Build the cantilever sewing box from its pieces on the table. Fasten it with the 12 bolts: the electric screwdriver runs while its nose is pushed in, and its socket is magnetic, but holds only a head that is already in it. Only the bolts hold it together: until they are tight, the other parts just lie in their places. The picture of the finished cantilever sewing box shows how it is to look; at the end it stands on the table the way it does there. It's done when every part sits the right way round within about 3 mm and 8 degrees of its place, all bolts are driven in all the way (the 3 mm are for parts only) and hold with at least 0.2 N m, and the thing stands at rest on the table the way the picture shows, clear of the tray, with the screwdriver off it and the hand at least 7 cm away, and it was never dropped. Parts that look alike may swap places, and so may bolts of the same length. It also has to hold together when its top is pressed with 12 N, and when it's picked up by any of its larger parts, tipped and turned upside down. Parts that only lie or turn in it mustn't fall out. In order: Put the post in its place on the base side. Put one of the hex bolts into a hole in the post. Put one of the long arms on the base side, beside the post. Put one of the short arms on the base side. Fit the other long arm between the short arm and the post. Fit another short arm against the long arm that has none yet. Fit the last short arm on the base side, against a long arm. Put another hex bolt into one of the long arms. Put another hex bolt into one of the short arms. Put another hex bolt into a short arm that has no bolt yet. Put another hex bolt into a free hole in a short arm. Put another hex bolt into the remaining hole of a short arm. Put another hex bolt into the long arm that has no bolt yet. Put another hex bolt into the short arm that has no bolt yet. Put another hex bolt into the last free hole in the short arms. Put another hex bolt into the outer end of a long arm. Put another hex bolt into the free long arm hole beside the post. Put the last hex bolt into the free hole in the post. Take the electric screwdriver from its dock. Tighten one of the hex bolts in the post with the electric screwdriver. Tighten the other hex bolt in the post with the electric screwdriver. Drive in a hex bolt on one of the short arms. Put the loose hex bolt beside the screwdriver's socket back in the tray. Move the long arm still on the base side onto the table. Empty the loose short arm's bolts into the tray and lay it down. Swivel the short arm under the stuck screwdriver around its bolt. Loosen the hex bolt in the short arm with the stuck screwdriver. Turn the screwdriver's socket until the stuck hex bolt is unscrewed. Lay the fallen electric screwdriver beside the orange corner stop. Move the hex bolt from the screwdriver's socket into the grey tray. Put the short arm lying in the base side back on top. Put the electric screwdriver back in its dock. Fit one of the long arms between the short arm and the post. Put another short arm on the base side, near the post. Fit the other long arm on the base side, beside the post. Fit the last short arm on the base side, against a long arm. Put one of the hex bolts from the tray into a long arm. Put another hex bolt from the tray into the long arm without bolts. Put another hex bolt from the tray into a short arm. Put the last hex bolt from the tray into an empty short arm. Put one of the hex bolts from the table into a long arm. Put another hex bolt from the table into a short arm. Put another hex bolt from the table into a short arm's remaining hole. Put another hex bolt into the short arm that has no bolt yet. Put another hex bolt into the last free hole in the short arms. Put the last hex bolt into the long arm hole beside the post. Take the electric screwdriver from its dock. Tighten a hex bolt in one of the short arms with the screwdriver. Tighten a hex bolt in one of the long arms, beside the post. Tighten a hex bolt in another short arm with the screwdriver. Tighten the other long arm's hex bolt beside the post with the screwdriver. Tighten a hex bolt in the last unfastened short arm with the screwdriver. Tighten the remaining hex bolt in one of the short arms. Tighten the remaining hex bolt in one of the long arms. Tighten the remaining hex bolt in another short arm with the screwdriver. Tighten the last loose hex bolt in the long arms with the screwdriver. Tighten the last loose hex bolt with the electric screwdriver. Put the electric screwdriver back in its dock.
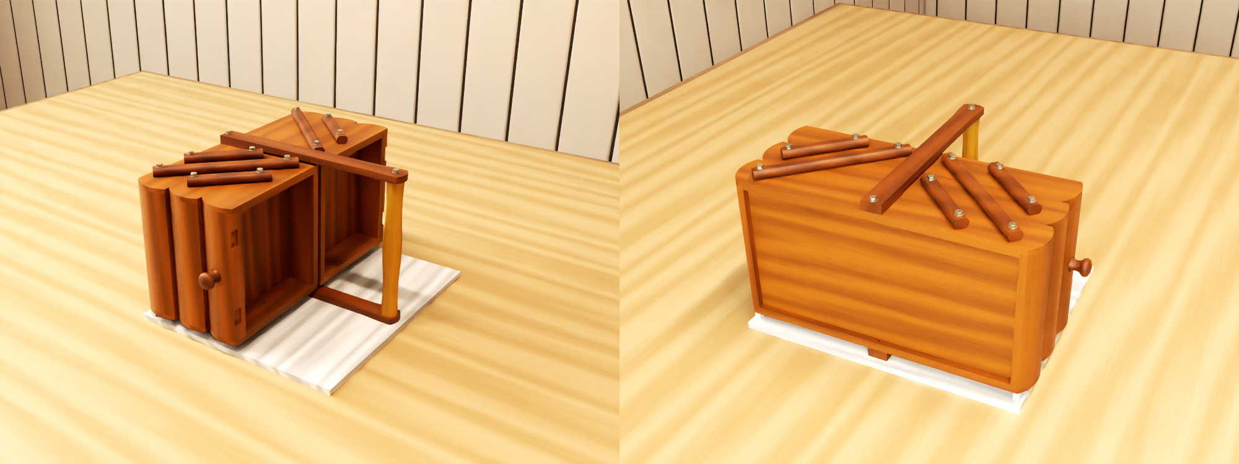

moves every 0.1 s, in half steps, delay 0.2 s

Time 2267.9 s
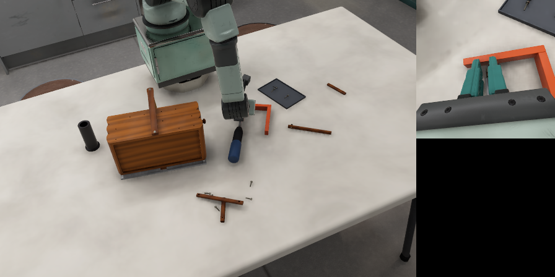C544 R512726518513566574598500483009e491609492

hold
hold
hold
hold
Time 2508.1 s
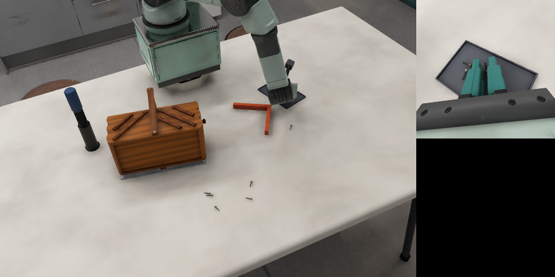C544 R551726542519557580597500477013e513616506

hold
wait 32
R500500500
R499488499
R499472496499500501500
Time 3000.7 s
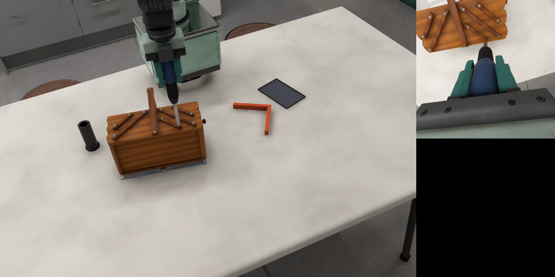C544 R464651459500600500598500518034e458552530

hold
hold
hold
hold
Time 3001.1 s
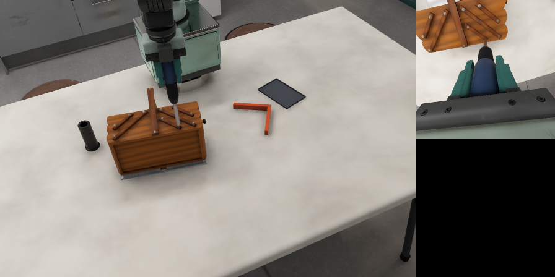C544 R464651459500600500598500518034e458553530

R500508500
hold
hold
hold
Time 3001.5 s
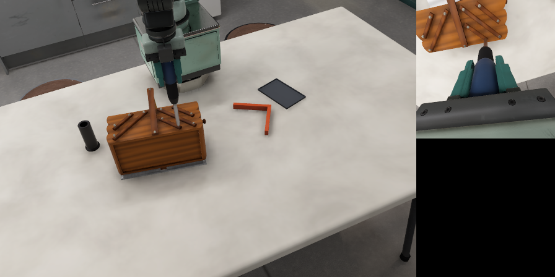C544 R464651459500600500598500518034e458553530

hold
R500508500
hold
hold
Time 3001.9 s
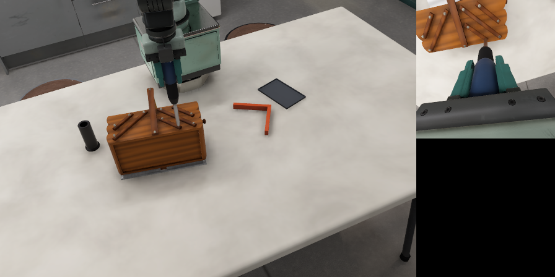C544 R464651459500600500598500518034e458553530

hold
hold
R500508500
hold
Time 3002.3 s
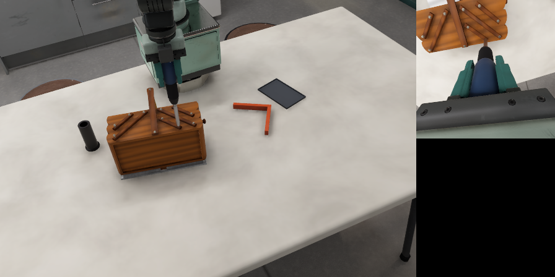C544 R464651459500600500598500518034e458553530

hold
hold
hold
R500508500
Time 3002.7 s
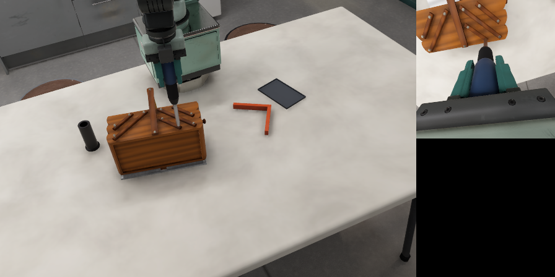C544 R464651459500600500598500518034e458553530

hold
hold
hold
R499508501
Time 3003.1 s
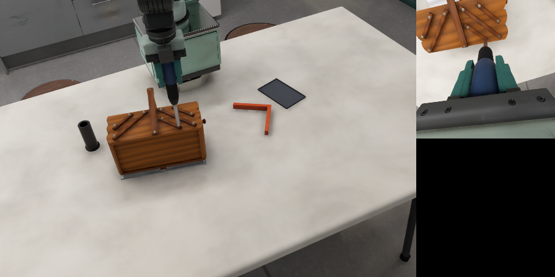C544 R464651459500600500598500518034e458553530

hold
hold
R501508501
hold
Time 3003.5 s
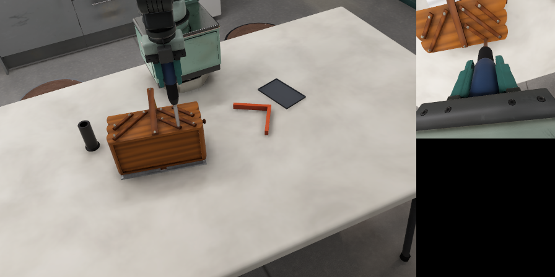C544 R464652459500600500598500518034e458553530

hold
hold
R500508500
hold
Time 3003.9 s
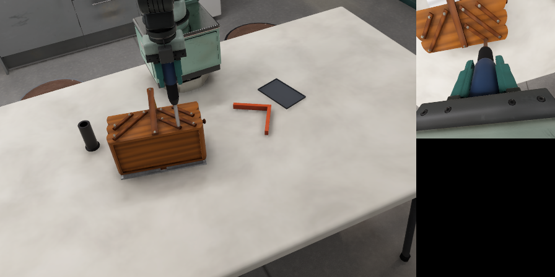C544 R464652459500600500598500518034e458553530

hold
hold
hold
R500508500
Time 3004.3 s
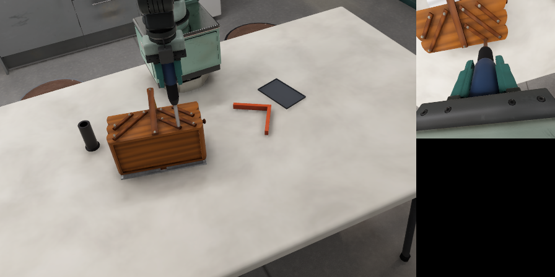C544 R464652459500600500598500518034e458553530

hold
hold
hold
hold
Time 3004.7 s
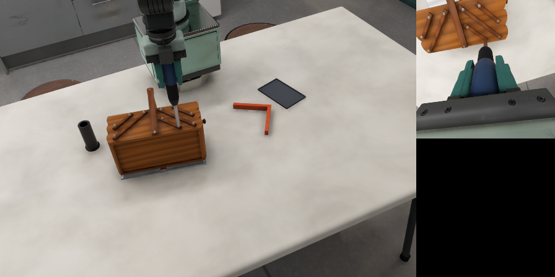C544 R464652459500600500598500518034e458553530

R500508500
hold
hold
hold
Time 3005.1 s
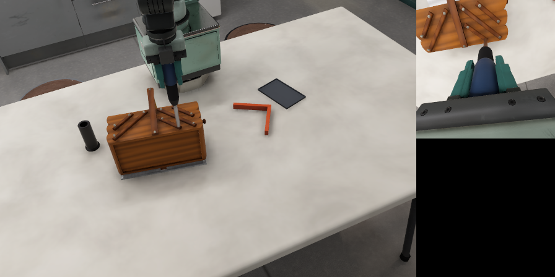C544 R464652459500600500598500518034e458553529

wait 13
R499506501
R499502501
R500498500
R500496500
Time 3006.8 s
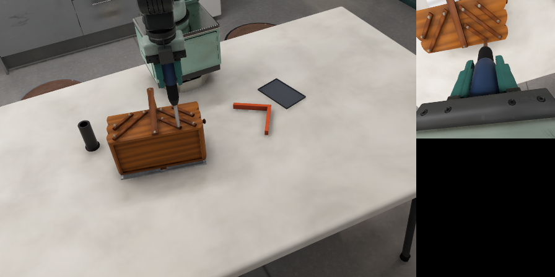C544 R464652459500600500598500518034e458553530

R500494500
R500490500
hold
R500492500
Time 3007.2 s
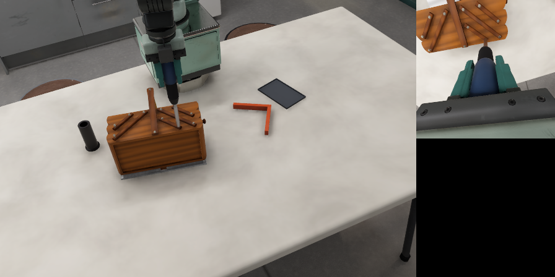C544 R464651459500600500598500518034e458552530

hold
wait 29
R500496500
R497484500
R493476498
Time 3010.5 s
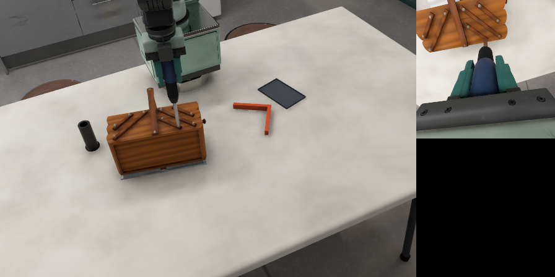C544 R464650459500600500598500518034e458552531

R472482493
R448492488
R426496485
R411498481
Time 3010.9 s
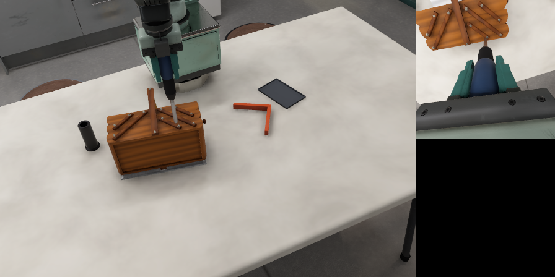C544 R460647458500600500598500518034e456552531

R406500481
R407500480
R411498481
R418496483
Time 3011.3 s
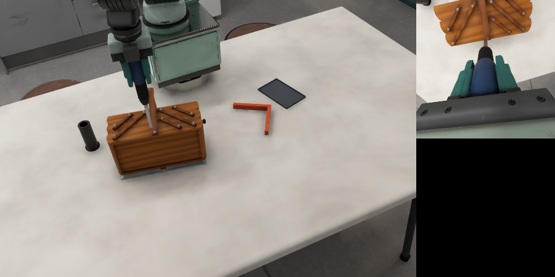C544 R440647454500600500598500518034e449554526

R428496485
R445500488
R468504492
R483508497
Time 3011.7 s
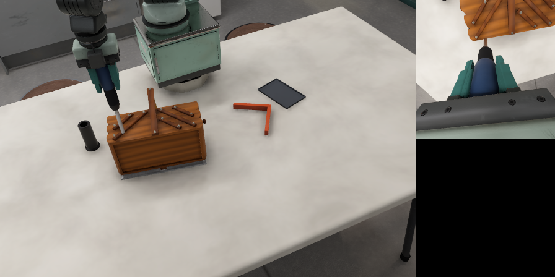C544 R424647450500600500598500518034e444557522

R496506498
hold
hold
hold
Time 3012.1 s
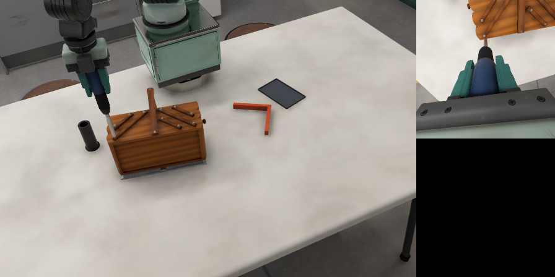C544 R420648449500600499598500518034e443558521

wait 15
R499498501
R497498506
R495500510
R497500511
R497500508
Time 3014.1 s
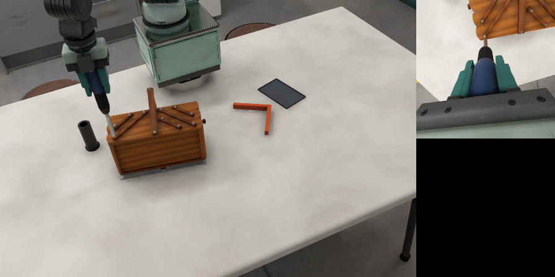C544 R420648450500600499598500518034e443557522

hold
R500498503
hold
R500498500
